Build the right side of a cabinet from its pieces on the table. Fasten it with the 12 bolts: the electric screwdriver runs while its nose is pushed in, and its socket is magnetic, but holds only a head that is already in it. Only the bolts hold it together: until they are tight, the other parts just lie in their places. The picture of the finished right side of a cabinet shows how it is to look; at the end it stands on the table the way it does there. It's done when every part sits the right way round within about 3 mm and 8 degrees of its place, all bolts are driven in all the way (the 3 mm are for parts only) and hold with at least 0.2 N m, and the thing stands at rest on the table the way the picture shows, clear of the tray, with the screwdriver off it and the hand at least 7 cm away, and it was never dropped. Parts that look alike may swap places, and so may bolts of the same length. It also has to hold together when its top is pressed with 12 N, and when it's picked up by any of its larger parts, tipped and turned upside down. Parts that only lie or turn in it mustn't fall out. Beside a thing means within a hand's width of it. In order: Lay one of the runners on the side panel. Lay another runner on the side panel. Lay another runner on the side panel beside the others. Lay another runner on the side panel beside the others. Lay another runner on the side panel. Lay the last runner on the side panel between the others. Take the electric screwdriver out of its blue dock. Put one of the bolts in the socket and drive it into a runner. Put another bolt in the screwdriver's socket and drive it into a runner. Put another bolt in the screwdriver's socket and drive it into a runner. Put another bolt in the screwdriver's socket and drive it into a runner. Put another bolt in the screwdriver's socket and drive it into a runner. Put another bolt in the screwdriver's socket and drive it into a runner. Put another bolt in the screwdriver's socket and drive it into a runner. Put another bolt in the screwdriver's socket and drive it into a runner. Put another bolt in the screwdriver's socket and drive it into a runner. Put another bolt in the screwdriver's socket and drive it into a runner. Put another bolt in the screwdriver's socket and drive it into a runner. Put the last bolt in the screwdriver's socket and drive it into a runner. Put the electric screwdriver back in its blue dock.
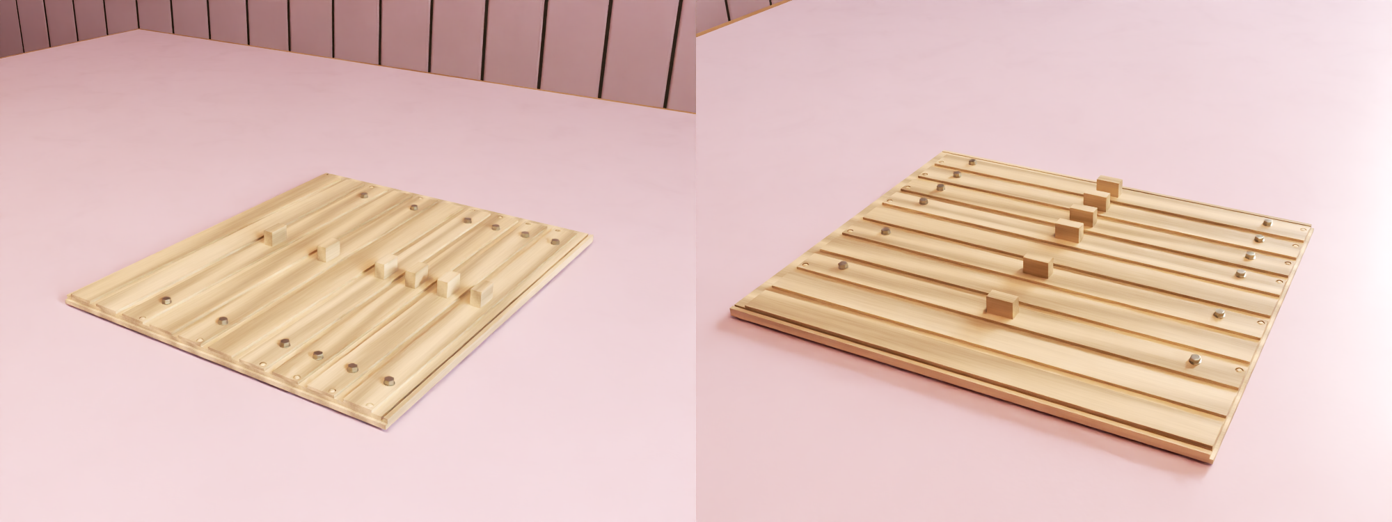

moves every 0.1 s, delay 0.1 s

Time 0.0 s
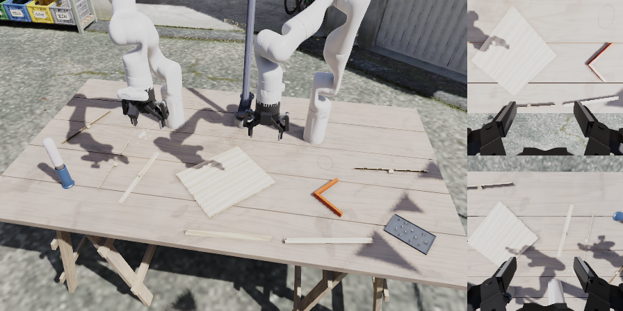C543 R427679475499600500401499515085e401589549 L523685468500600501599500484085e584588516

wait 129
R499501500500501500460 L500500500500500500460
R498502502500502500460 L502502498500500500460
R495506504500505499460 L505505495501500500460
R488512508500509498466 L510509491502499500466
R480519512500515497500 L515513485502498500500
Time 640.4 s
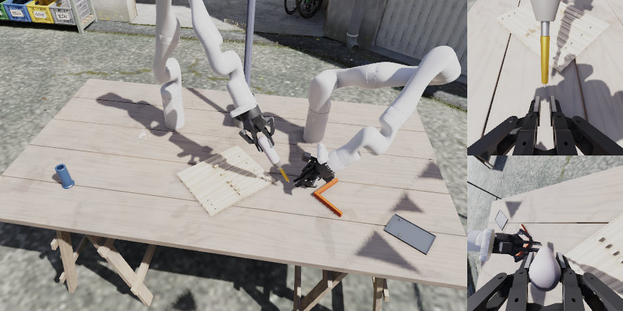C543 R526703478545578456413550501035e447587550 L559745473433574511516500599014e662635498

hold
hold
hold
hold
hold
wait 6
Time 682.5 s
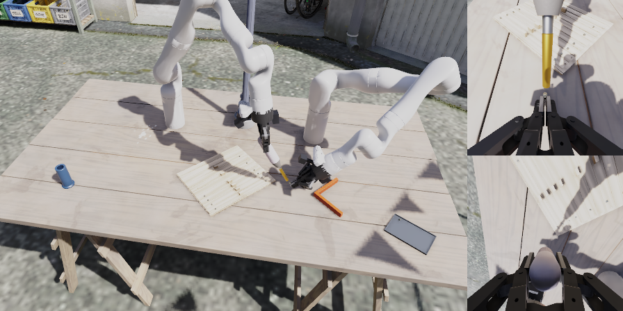C543 R525704478514598488493513599035e471596548 L556747473433574511516499599002e666643495

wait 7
L498500501
L495499502
L493499502
L494499501
L497497501
L500496501
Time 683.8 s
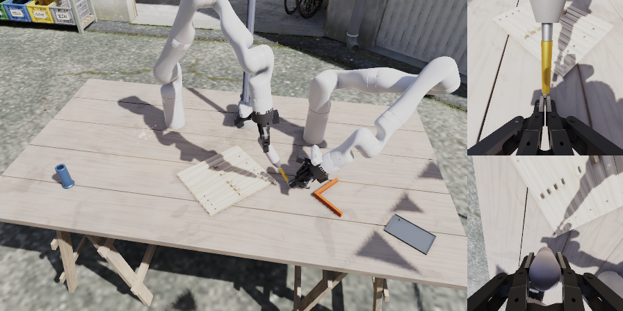C543 R525704478514598488493513599035e471596548 L553747474433574511516499599002e664642494

L501496500
L501496500
L501496499
L500497499
L499498499
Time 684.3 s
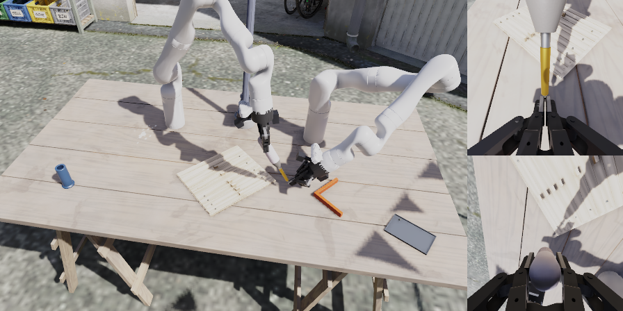C543 R525704478514598488493513599035e471596548 L554745474433574511516499599002e664641495

R500499500 L498498500
hold
hold
hold
hold
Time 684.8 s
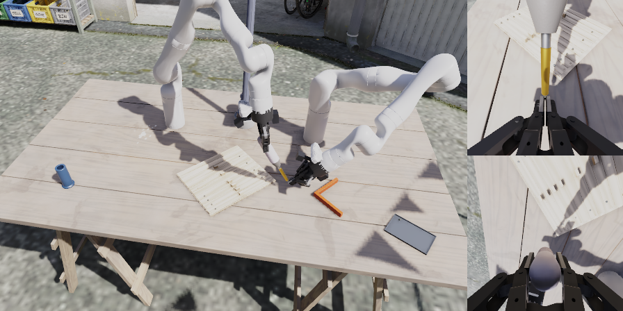C543 R525703478514598488493513599035e471596548 L553745474434574511516499599002e664640495

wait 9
R501500500498497499500
R501500500496493500500 L499499501
R501499500492487501500
R501499500488479502500
R500499500485474502500
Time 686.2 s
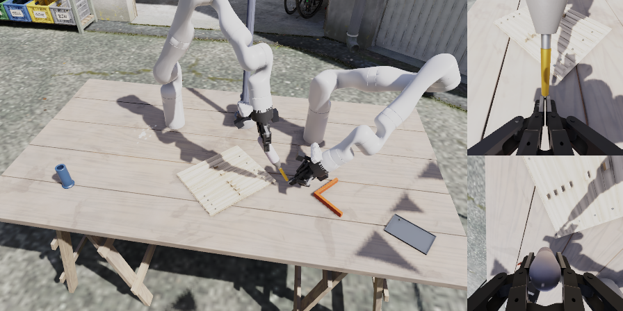C543 R525703478515597480474523594035e468594551 L553745474433574511516499599002e664640495

R500500499483471502500 L499500500
R500499499483469503500
R501499499483469503500 L499499501
R500499500483470502500
R500499500483471502500
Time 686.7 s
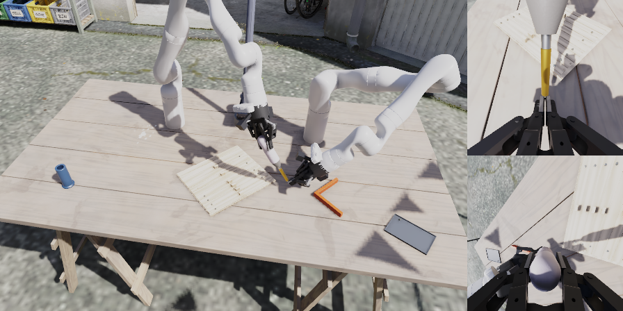C543 R526703478527588462430545555035e459589556 L553745474434574511516499599002e663640495

R500497499483471503500e477495494
R501498499483470503500e473497486
R500498500488478502500
R500498501496494500500
R501498500502503500500
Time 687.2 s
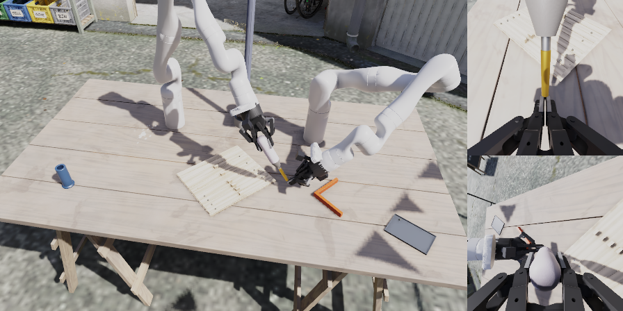C543 R526703478540580456414549512035e450587553 L553744474433574512516499599002e664640495

hold
hold
hold
hold
hold
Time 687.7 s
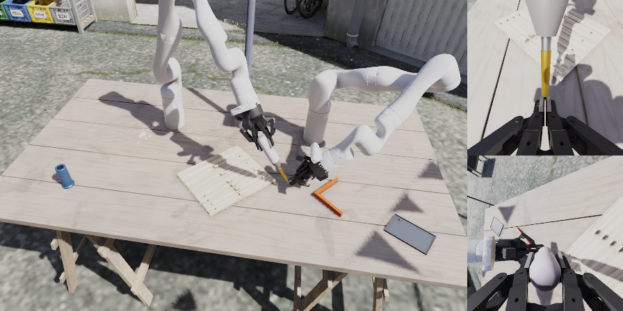C543 R526703478539581457414549515035e450587552 L553744474433574511516499599002e664640495

R500499500500500499500
hold
hold
hold
hold
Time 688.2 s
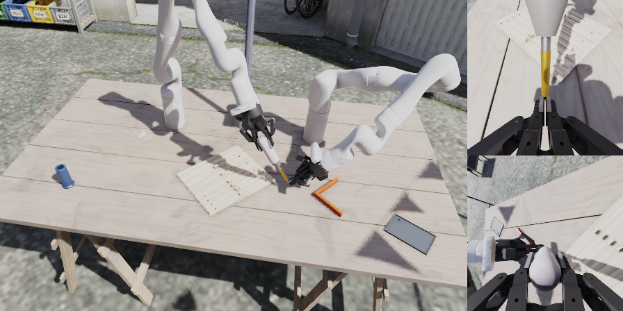C543 R526703478539581457414549515035e450587552 L553744474433574511516499599002e664640495

hold
L499499500
L498498500
R500498501497495500500
R501499501493488500500
R501500501494489500500
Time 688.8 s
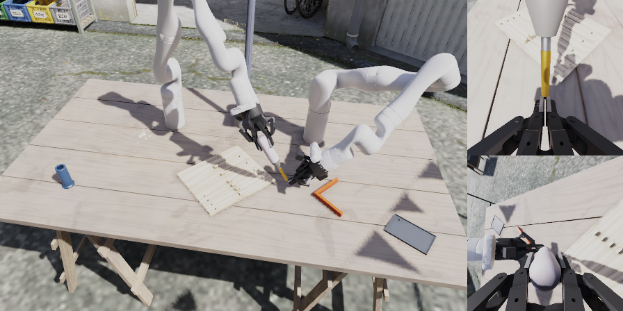C543 R526702478542579456413549506035e448587552 L553744474433574511516499599002e663640495

R501499500 L499500501500500500514
L499500500500500500508
hold
L500500500
hold
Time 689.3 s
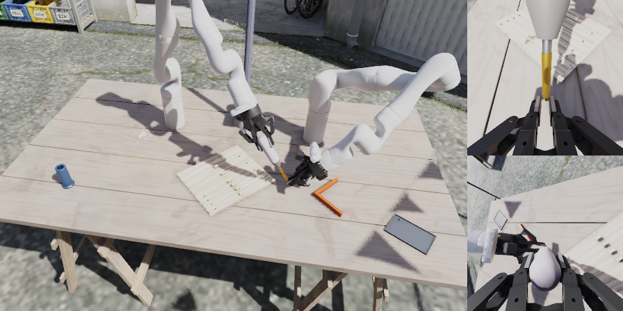C543 R526703478544579456413549501035e447587551 L552744474434574511516500599014e663640495

L502501500
L505501499
L509502498
L513503498
L512503499
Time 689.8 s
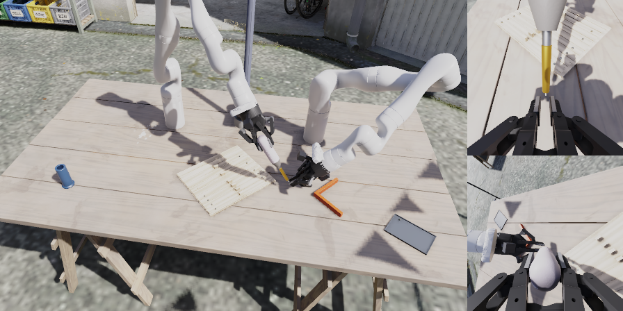C543 R526703478544579456413549501035e447587550 L556745474433574511516500599014e666641497

L509502499
L505501499
hold
L500500500
hold
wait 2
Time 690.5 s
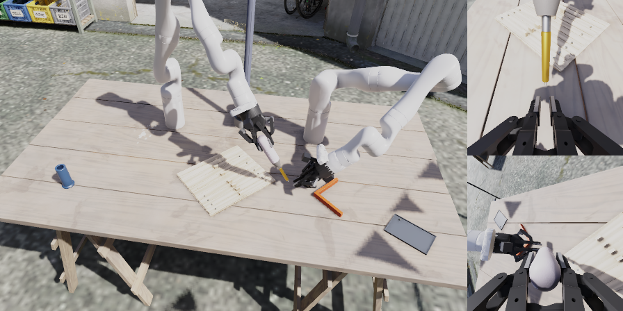C543 R526703478544579456413549501035e447587550 L558745473433574511516499599014e667642498

hold
hold
hold
hold
hold
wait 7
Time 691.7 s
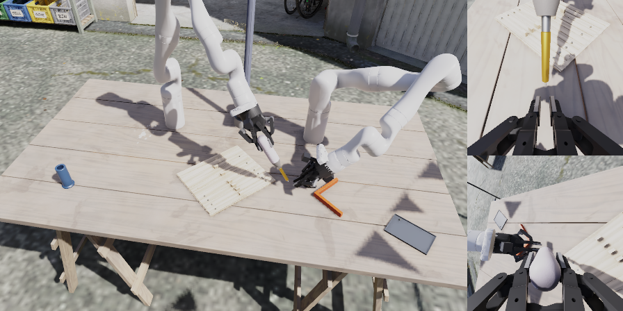C543 R526703478544579456413549501035e447587550 L558745473433574511516499599014e667642498

hold
hold
hold
hold
hold
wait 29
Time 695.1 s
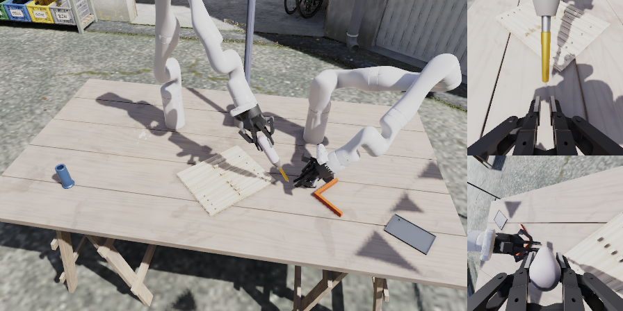C543 R526703478544579456413549501035e447587550 L558745473433574511516499599014e667642498

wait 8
L500500500500500500486
L501499500
R498497500 L503498499501499499500
R492496500500501503500 L510495496505496497500
R485494499501502506500 L517491494508493495500
